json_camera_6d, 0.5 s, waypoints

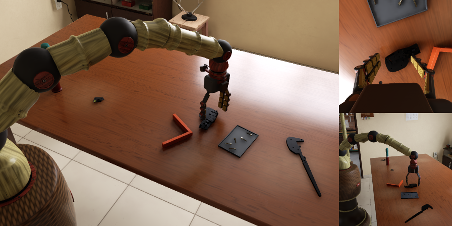R 179 -7 1339, -1 76 64, -80 39 -46, 97. Base. Camera 901, 0 -76 -65
{"arm": {"position": [0.179, -0.007, 1.339], "rotation": [0.603, 0.516, -0.608, -0.797, 0.386, -0.464], "gripper": 0.097}, "base": [0.000, 0.000, 0.000]}

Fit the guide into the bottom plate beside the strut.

{"arm": {"position": [0.187, 0.000, 1.336], "rotation": [0.428, 0.582, -0.691, -0.904, 0.277, -0.326], "gripper": 0.097}, "base": [0.000, 0.000, 0.000]}
